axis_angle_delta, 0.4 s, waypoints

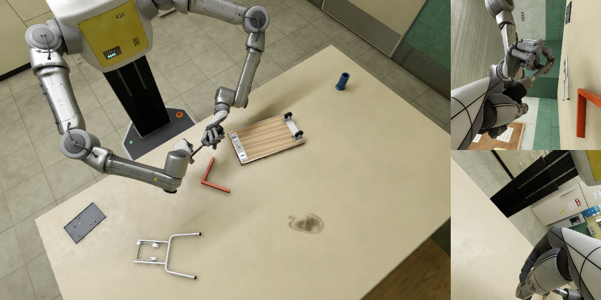R 575 4 853, 6 37 -93, -99 17 0, 0, tips 19 44 123, 20 56 124, 7 48 74, -11 45 66. L 631 127 892, 90 -19 -40, -3 87 -49, 0, tips 25 -81 121, 25 -83 101, 6 -54 88, -12 -42 79. Base. Camera 1122 -135 1894, -41 23 -88, 57 82 -5

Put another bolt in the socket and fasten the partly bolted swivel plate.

right position: 0.0 0.2 0.2; rotation: -0.05 -0.85 -0.53 7.7; thumb: 0.0 0.2 -0.2; index: 0.1 -0.3 -0.1; middle: 0.0 0.0 0.0; ring: 0.0 0.0 0.0
left position: -0.4 0.4 -0.5; rotation: 0.02 0.86 0.51 7.8; thumb: 0.4 -1.4 -1.1; index: 0.0 0.6 -0.1; middle: 0.0 0.0 -0.3; ring: 0.0 -0.1 -0.5
base: 0.0 0.0 0.0
